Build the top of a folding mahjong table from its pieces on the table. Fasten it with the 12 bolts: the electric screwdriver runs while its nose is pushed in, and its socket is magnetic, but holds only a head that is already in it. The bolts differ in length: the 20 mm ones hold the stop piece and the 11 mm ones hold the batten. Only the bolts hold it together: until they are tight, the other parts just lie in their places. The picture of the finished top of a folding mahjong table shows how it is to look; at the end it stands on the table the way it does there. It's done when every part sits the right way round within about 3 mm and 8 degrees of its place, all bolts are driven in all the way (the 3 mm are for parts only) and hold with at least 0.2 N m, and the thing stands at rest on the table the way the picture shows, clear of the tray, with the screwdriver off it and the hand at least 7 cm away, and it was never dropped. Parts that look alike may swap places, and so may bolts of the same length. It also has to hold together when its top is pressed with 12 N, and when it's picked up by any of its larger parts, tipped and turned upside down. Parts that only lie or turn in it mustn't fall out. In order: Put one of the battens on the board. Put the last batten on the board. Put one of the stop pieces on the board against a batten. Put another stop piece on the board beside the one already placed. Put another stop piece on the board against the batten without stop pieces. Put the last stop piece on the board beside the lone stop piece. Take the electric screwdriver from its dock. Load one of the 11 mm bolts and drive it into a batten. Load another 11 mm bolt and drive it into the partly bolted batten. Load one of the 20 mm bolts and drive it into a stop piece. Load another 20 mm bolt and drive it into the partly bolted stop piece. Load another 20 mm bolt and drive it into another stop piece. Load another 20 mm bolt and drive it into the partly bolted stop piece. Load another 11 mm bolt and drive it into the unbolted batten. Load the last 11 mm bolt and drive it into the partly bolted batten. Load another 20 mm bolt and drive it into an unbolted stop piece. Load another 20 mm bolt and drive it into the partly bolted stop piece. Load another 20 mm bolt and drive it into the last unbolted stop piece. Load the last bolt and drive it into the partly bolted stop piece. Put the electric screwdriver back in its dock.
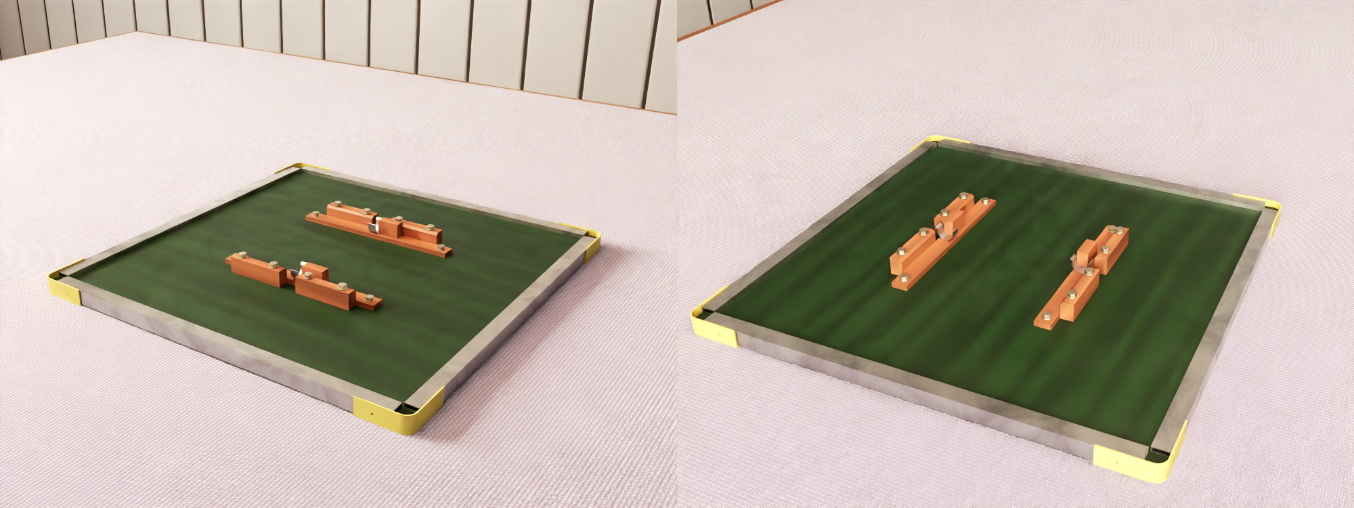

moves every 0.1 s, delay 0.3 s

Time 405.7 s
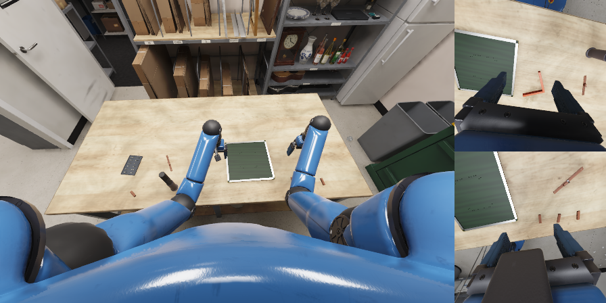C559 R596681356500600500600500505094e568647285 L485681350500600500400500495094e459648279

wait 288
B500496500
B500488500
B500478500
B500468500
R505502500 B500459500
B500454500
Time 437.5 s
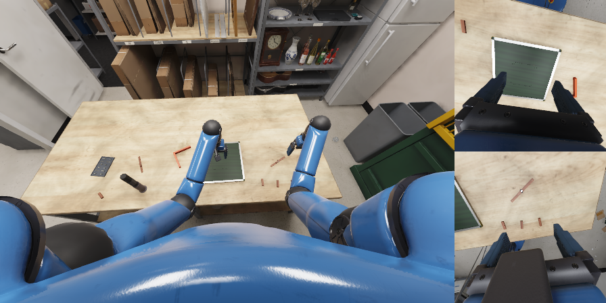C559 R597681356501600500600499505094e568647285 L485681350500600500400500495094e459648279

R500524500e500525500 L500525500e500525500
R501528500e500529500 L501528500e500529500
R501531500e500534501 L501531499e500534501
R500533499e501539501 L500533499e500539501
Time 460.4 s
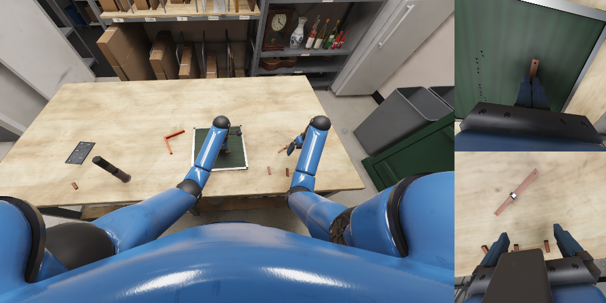C559 R596681356500600500600500505094e568647285 L495689363499600500507500400007e465641290

hold
L500501499
L499501500
hold
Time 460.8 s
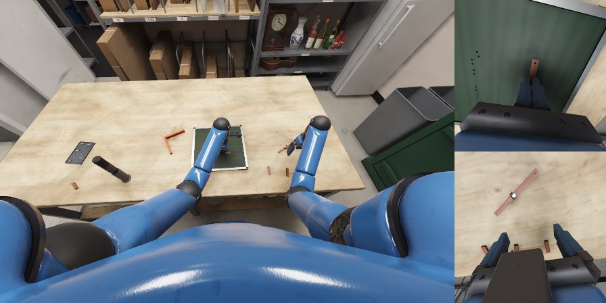C559 R596681356500600500600500505094e568647285 L495691363499600500506500400007e465641289

L499501501
L500501501
hold
L500502500
hold
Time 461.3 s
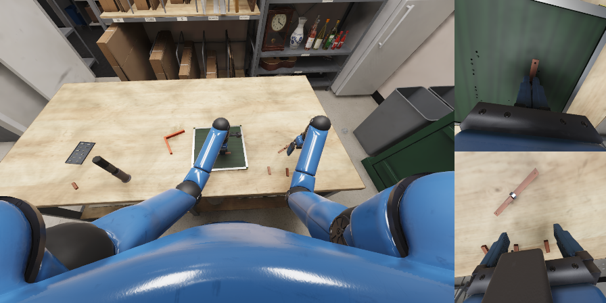C559 R596681356500600500600500505094e568647286 L494691363500600500506500400007e464642289

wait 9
L500502500500500501515
L500502500500500501507
hold
hold
hold
L500499501
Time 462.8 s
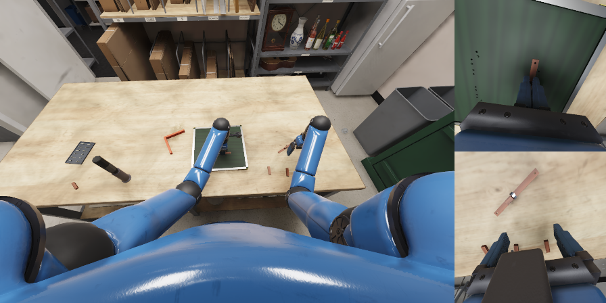C559 R596681356500600500600500505094e568647286 L495691363499600500506500400007e464642289

hold
L500497501
L500495501
L499492501
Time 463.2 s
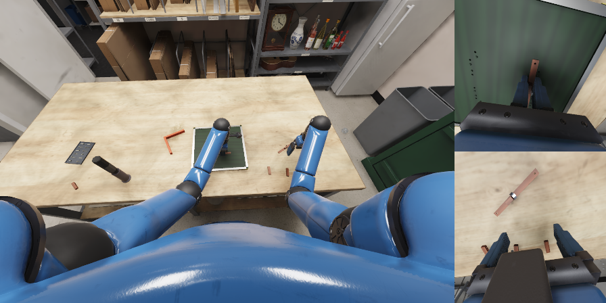C559 R596681356500600500600500505094e568647285 L494692363499600500506500400014e465641289

L497489502
L493487507
L488486513
L484489517
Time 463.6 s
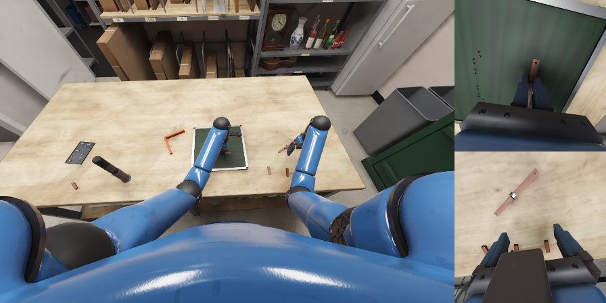C559 R596681356500600500600500505094e568647285 L494690363499600500506500400014e465641289

L483493519
L486495515
L490496509
L495498504
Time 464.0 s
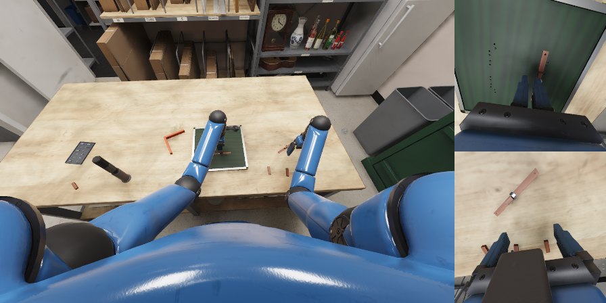C559 R596681356500600500600500505094e568647285 L489684368499600500506500400014e463639294

hold
hold
hold
hold
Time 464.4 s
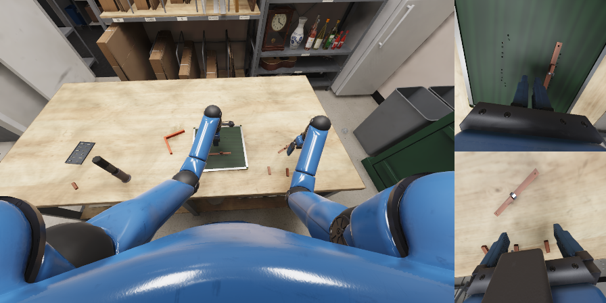C559 R596681356500600500600500505094e568647285 L485683373499600500507500400014e462636297

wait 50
R500500500500500500460
R500500500500503500460
R501501501500506500460
R502502502500513500500
R503503503500520500500
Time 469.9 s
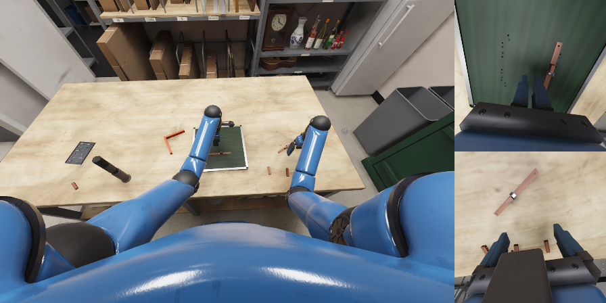C559 R596682356500600500600500505094e568647285 L485683373499600500506500400014e462637297

R503504504500526500460
R504505505500530500460
R504505505500532500473
R504504505501533500500
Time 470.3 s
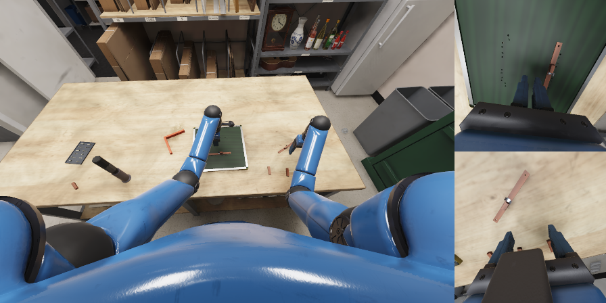C559 R597683357500600500599500485066e569647286 L485683373499600500506500400014e462637297

R504504505501530500500
R504504504500526500500
R503503503500520500500
R501502502500513500500
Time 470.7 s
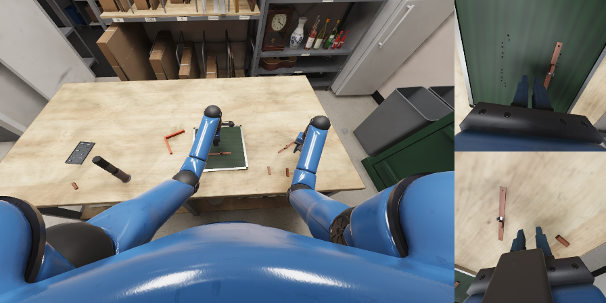C559 R599685359500600499584499446024e570646288 L485683373499600500506500400014e462637297

R500501500500506500500
hold
R500499500
hold
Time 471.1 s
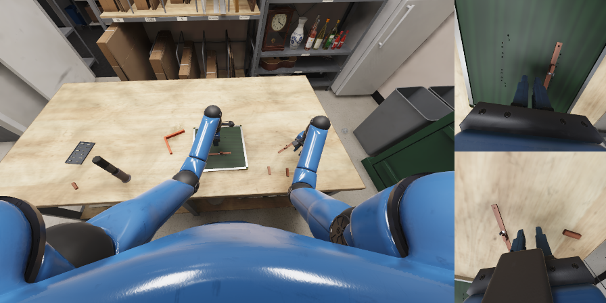C559 R601686361500600500558500418024e570645289 L485683373499600500506500400014e462637297

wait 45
R498500501500500500495
R493501505
R485501510
R476502516500501500505
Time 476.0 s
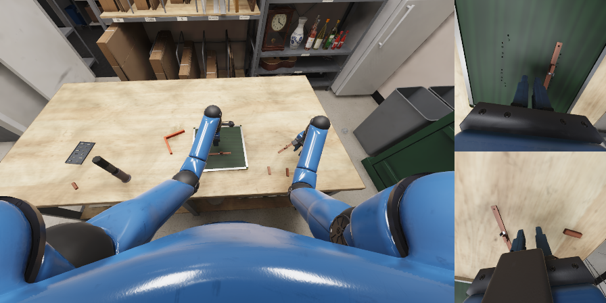C559 R601686361500600500557500418024e570645289 L485683373499600500506500400014e462637297

R473505519
R475507517
R482509512
R492509506
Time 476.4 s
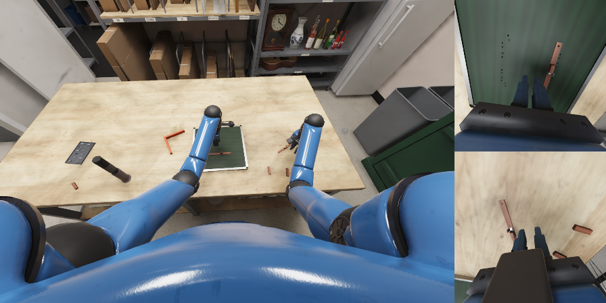C559 R596687364500600500557499418020e568644291 L485683373499600500506500400014e462637297

R497508501
R499506500
R500503500
hold
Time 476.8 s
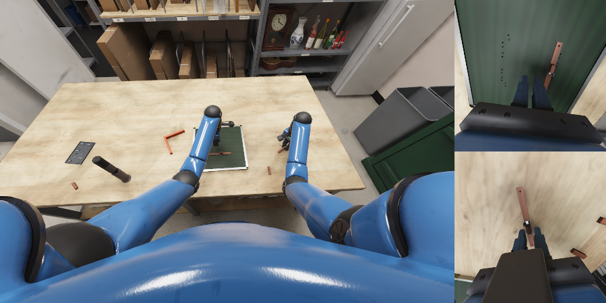C559 R587691371501600499556499417019e566643294 L485683373499600500506500400014e462637297

hold
R500500500500500500481
hold
hold
